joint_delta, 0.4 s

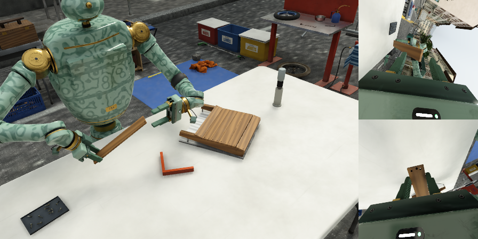R joints 51 62 -55 115 115 -79 -9, 417 -199 128, -1 57 -82, -95 25 18, 38. L joints 37 25 -28 92 138 -76 49, 495 38 233, 0 -100 -1, 18 -1 98, 59. Torso joints 303. Base. Camera 1346 -452 893, -67 48 -57, 61 79 -6

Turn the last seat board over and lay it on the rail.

R481445518472602643683491 L500493497499492507498500 B500500500
